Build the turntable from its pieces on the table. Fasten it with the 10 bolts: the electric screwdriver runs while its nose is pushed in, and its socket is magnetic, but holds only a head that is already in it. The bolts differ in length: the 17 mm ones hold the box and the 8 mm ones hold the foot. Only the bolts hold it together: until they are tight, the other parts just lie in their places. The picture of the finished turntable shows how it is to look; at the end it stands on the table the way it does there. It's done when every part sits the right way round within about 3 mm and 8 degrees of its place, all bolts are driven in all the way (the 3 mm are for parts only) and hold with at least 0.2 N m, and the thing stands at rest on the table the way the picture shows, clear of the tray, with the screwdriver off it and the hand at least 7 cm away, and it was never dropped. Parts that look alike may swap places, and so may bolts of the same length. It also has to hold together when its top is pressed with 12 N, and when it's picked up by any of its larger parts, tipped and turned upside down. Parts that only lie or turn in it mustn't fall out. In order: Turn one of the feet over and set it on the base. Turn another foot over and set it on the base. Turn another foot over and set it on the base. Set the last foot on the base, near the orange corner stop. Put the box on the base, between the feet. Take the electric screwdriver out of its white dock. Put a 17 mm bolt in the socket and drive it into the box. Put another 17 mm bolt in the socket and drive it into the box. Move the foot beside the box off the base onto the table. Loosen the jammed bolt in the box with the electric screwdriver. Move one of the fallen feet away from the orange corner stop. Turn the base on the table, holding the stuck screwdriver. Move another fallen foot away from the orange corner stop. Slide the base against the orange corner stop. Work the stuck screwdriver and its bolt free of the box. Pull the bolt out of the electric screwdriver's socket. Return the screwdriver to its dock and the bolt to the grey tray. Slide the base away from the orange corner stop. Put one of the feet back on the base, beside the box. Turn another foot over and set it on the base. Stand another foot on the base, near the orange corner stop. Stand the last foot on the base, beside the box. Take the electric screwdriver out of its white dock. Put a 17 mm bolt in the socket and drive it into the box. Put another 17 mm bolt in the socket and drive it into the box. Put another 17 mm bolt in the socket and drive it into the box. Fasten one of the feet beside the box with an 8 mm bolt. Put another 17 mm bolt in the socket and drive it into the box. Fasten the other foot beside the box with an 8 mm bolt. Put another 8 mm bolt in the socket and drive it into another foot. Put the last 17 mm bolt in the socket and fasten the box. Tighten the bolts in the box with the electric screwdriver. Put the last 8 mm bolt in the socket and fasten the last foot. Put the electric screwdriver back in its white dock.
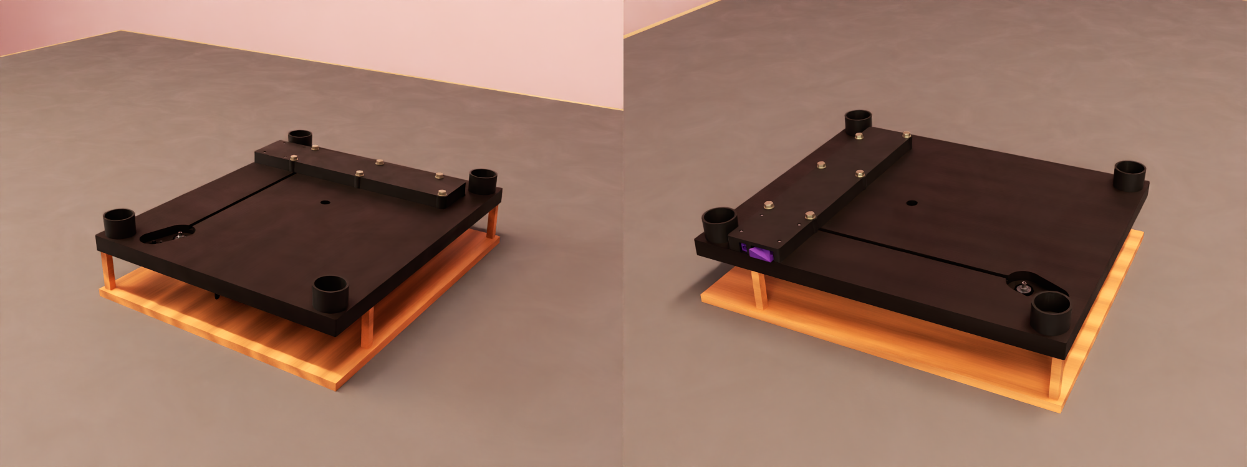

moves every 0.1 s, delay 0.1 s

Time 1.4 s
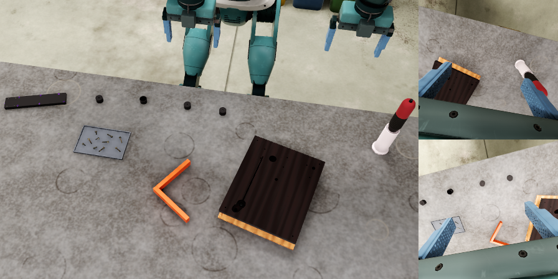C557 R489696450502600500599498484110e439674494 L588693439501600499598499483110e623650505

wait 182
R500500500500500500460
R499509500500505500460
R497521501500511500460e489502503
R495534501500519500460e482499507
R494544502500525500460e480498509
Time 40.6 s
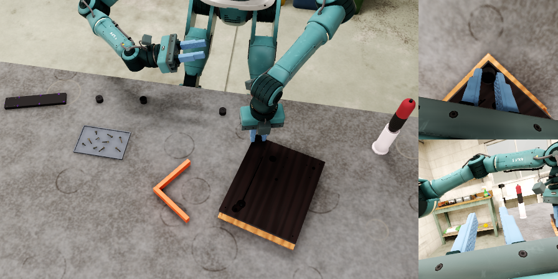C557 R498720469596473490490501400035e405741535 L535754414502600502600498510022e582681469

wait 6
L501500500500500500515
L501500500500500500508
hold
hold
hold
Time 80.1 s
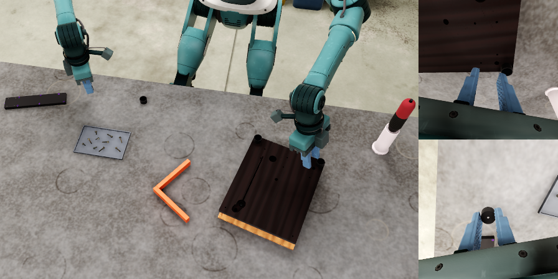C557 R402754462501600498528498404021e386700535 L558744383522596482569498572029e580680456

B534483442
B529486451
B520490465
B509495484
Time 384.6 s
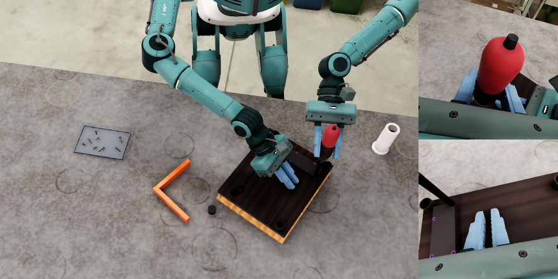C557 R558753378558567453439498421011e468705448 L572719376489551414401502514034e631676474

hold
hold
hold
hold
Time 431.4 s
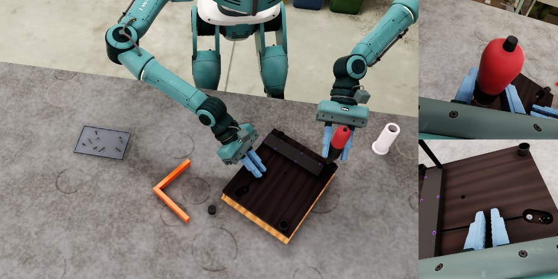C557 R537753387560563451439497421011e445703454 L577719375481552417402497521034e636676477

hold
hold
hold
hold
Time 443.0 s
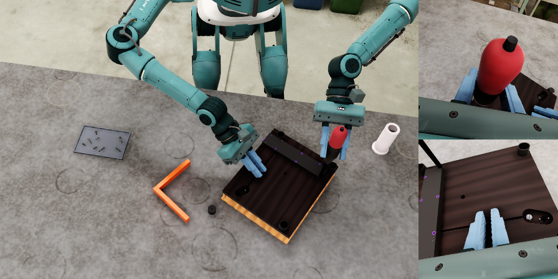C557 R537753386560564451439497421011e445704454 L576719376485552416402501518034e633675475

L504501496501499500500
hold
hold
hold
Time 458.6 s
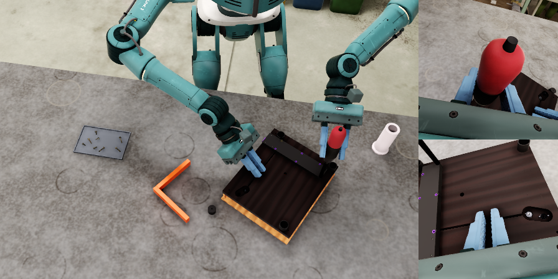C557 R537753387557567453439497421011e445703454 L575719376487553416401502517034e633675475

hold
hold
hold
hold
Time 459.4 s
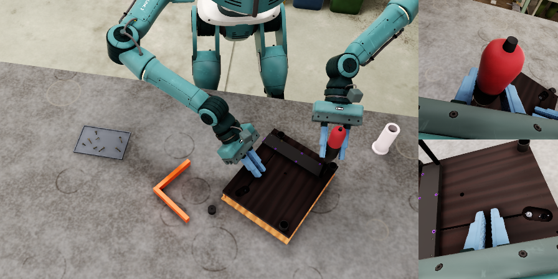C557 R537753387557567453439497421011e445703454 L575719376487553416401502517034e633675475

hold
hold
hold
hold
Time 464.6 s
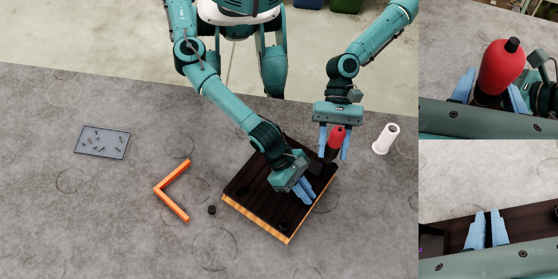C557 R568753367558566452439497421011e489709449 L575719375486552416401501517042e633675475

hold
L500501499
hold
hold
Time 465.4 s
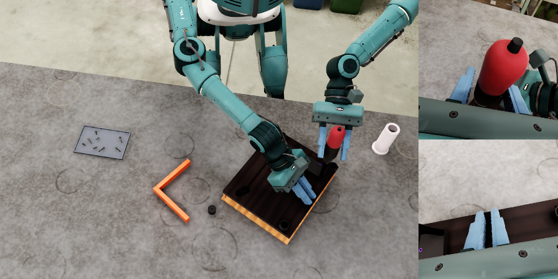C557 R568753367558566452439497421011e489709449 L575719375486552416401501517042e633675475

hold
hold
hold
hold
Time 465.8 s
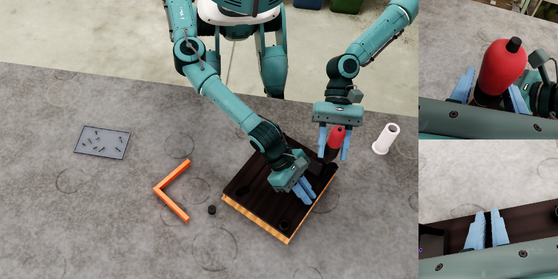C557 R568753367558566452439497421011e489709449 L575719375486552416401501517042e633675475

hold
hold
hold
hold
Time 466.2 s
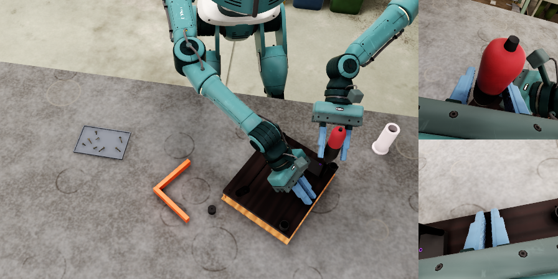C557 R568753367558566452439497421011e489709449 L575719375486552416401501517042e633675475

hold
hold
hold
hold
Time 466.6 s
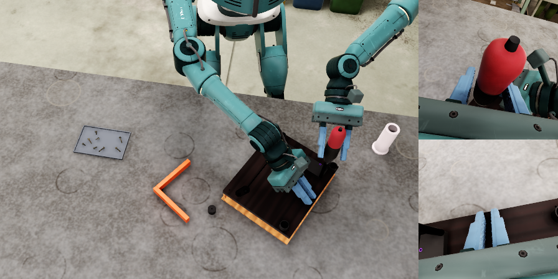C557 R568753367558566452439497421011e489709449 L575719375486552416401501517042e633675475

hold
hold
hold
hold
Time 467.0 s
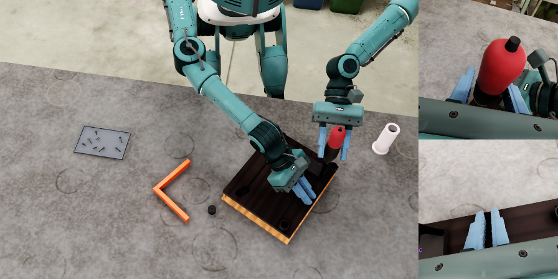C557 R568753367558566452439497421011e489709449 L575719375486552416401501517042e633675475

hold
hold
hold
hold
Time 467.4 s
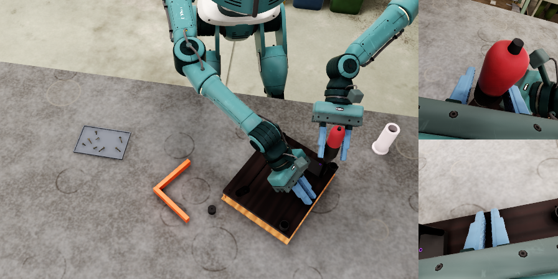C557 R568753367558566452439497421011e489709449 L575719375486552416401501517042e633675475

hold
hold
hold
hold
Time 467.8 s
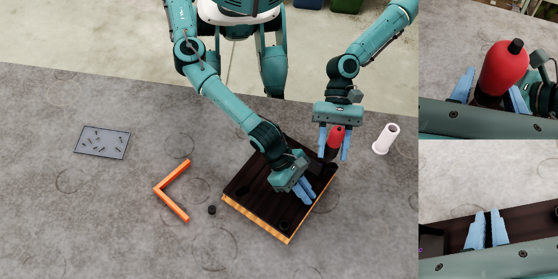C557 R568753367558566452439497421011e489709449 L575719375486552416401501517042e633675475

hold
hold
hold
hold
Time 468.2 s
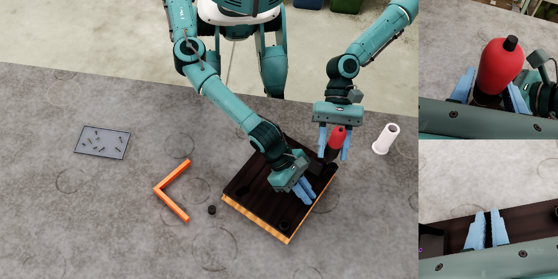C557 R568753367558566452439497421011e489709449 L575719375486552416401501517042e633675475

hold
hold
hold
hold
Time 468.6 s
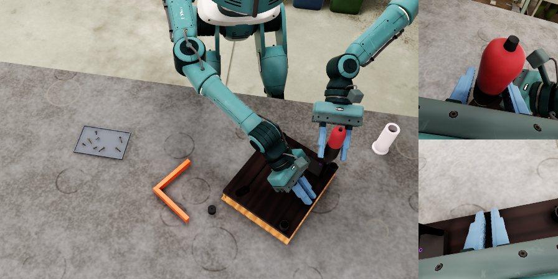C557 R568753367558566452439497421011e489709449 L575719375486552416401501517042e633675475

hold
hold
hold
hold
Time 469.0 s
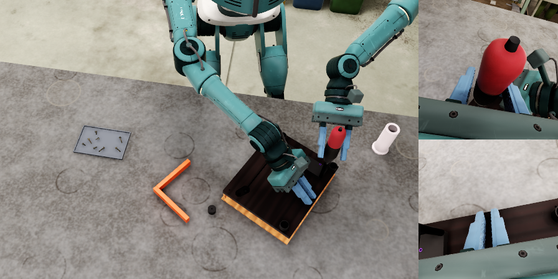C557 R568753367558566452439497421011e489709449 L575719375486552416401501517042e633675475

hold
hold
hold
hold
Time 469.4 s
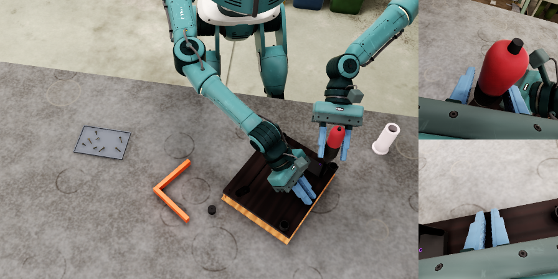C557 R568753367558566452439497421011e489709449 L575719375486552416401501517042e633675475

hold
hold
hold
hold
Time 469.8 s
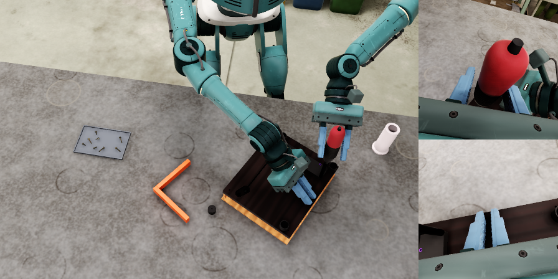C557 R568753367558566452439497421011e489709449 L575719375486552416401501517042e633675475

hold
hold
hold
hold
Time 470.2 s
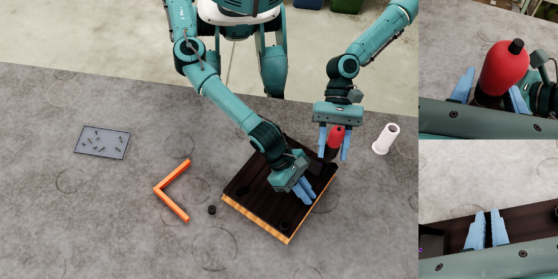C557 R568753367558566452439497421011e489709449 L575719375486552416401501517042e633675475

hold
hold
hold
hold
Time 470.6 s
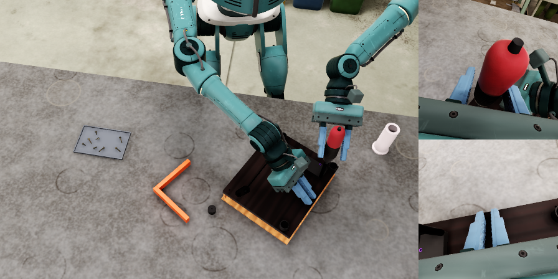C557 R568753367558566452439497421011e489709449 L575719375486552416401501517042e633675475

hold
hold
hold
hold
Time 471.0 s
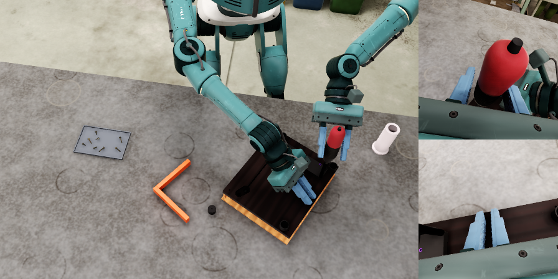C557 R568753367558566452439497421011e489709449 L575719375486552416401501517042e633675475

hold
L500501500500500500468
hold
hold
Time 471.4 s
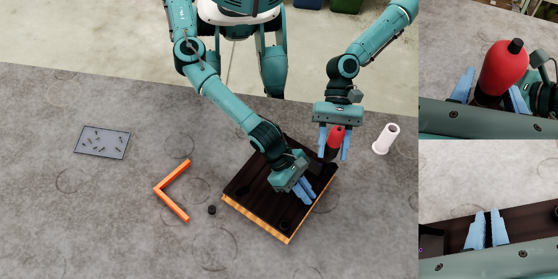C557 R568753367558566452439497421011e489709449 L575719375486552416401501517042e633675475

hold
hold
hold
hold
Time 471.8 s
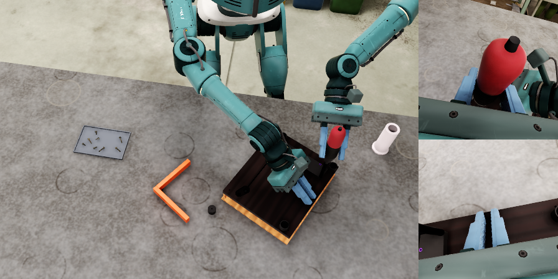C557 R568753367558566452439497421011e489709449 L575719375486552416401502517034e633675475

hold
hold
hold
hold
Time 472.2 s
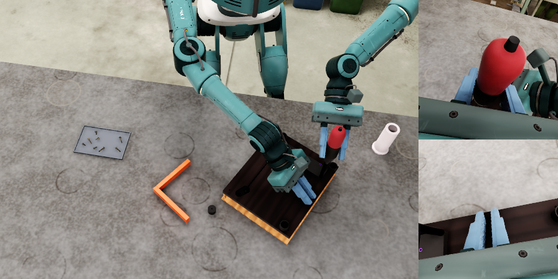C557 R568753367558566452439497421011e489709449 L575719375487552416401502517034e633675475

hold
hold
hold
hold
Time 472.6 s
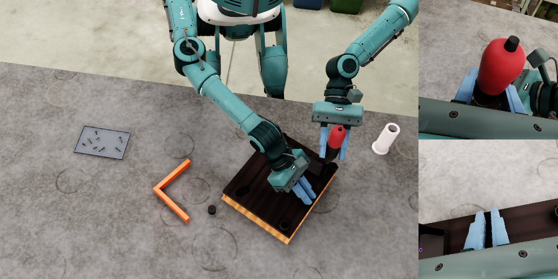C557 R568753367558566452439497421011e489709449 L575719375487552416401502517034e633675475

hold
hold
hold
hold
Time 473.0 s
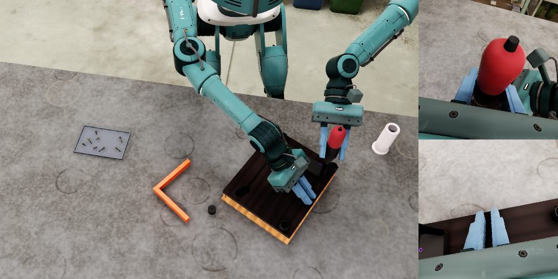C557 R568753367558566452439497421011e489709449 L575719375487552416401502517034e633675475

hold
hold
hold
hold
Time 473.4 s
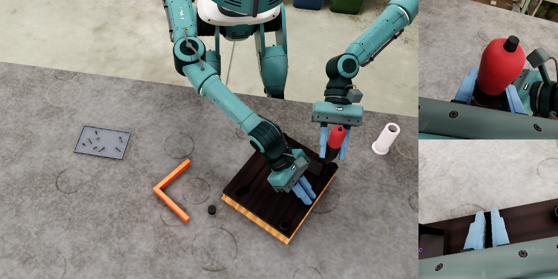C557 R568753367558566452439497421011e489709449 L575719375487552416401502517034e633675475

hold
hold
hold
hold
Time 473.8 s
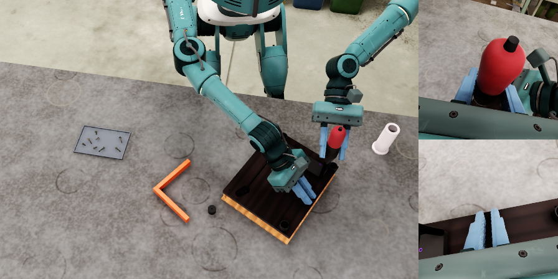C557 R568753367558566452439497421011e489709449 L575719375487552416401502517034e633675475

hold
hold
hold
hold
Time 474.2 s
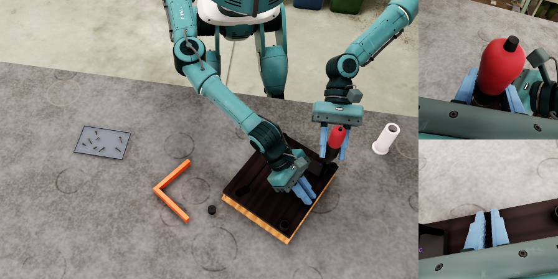C557 R568753367558566452439497421011e489709449 L575719375487552416401502517034e633675475

hold
hold
hold
hold
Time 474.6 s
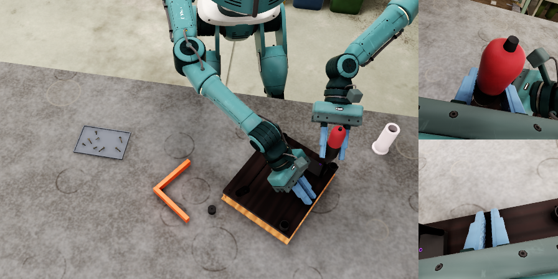C557 R568753367558566452439497421011e489709449 L575719376487552416401502517034e633675475

hold
hold
hold
hold
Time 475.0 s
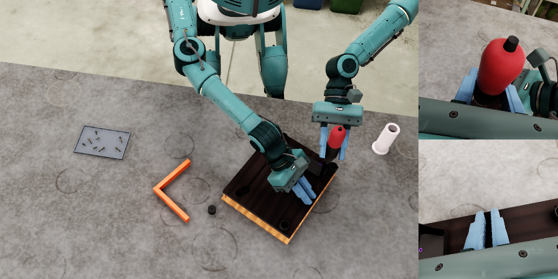C557 R568753367558566452439497421011e489709449 L575719375487552416401502517034e633675475

hold
hold
hold
hold
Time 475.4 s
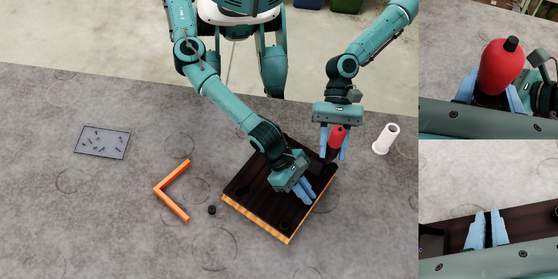C557 R568753367558566452439497421011e489709449 L575719375487552416401502517034e633675475

hold
hold
hold
hold
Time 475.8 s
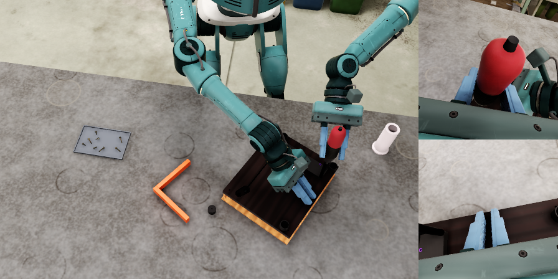C557 R568753367558566452439497421011e489709449 L575719376487552416401502517034e633675475

hold
hold
hold
hold
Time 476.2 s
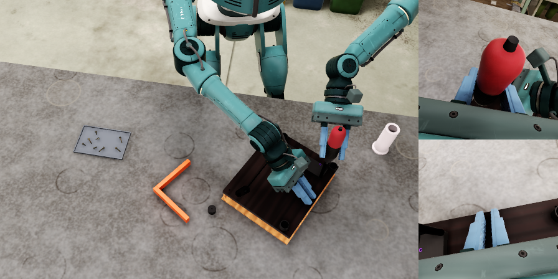C557 R568753367558566452439497421011e489709449 L575719375487552416401502517034e633675475

hold
hold
hold
hold
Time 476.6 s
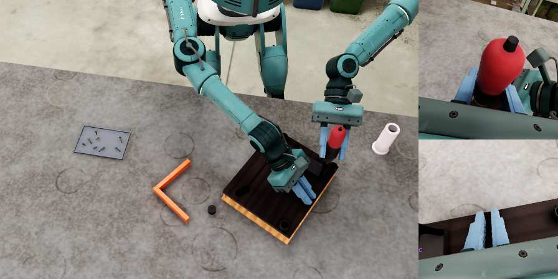C557 R568753367558566452439497421011e489709449 L575719375487552416401502517034e633675475

hold
hold
hold
R499507501
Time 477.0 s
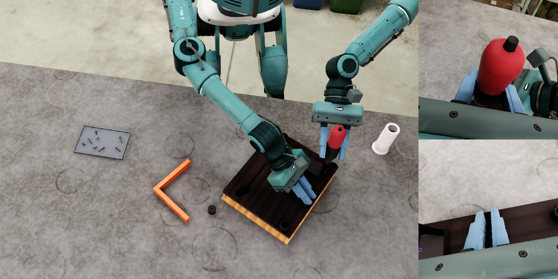C557 R568753367558566452439497421011e489709449 L575719375487552416401502517034e633675475

R499508501
R499510500
R499511500
R499513501
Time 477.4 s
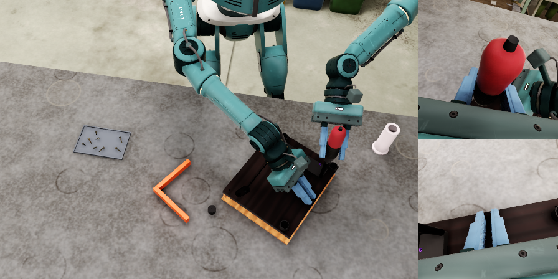C557 R568753367558566452438497421011e489709449 L575719376487552416401502517034e633675475

R499514501
R499515501
hold
hold
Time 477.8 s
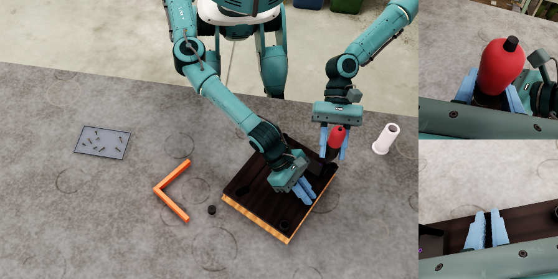C557 R568753367558565452438497421011e489709449 L575719376487552416401503517034e633675475

hold
hold
hold
hold
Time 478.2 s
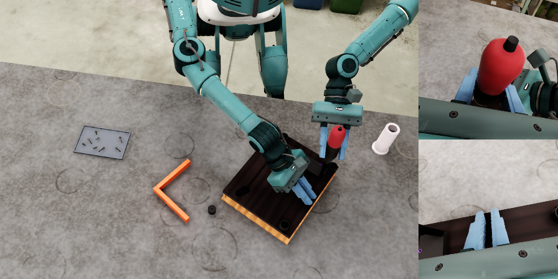C557 R568753367559565452438497421011e489709449 L575719376487552416401503517034e633675475

hold
hold
hold
hold
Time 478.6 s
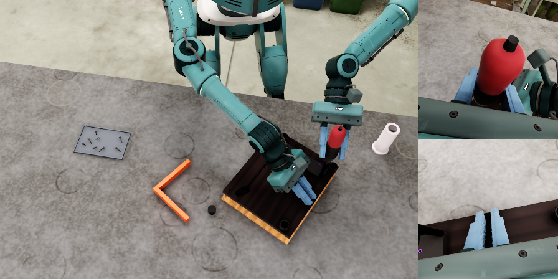C557 R568753367559565452438497421011e489709449 L575719376487552416401503517034e633675475

hold
L500500498
hold
L501499498
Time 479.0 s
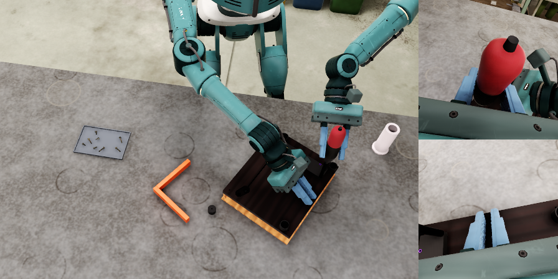C557 R568753367559565452438497421011e489709449 L575719376487552416401503517034e633675475

hold
hold
hold
L500498499
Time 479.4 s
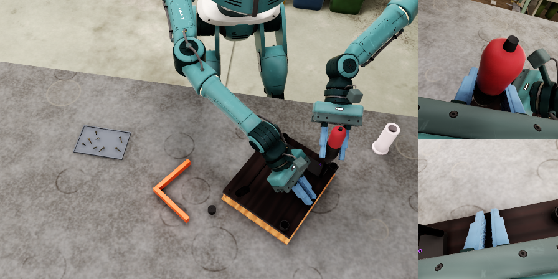C557 R568753367559565452438497421011e489709449 L575719375487552416401502517034e633675475

hold
hold
hold
hold
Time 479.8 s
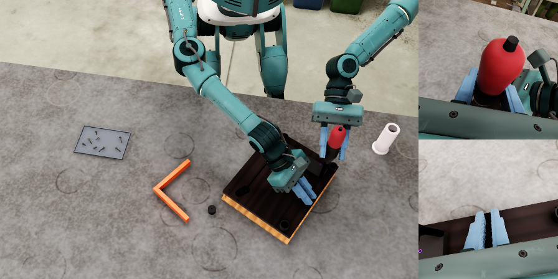C557 R568753367559565452438497421011e489709449 L575719375487553416401502517034e633675475

hold
hold
hold
hold
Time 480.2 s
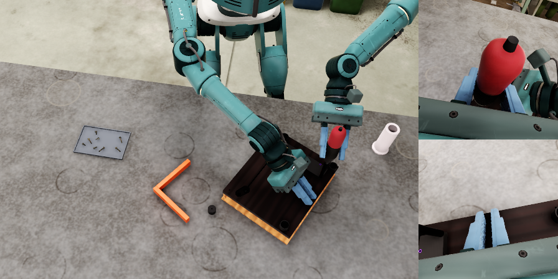C557 R568753367559565452438497421011e489709449 L575719375487553416401502517034e633675475

hold
L500497499
hold
L500496499
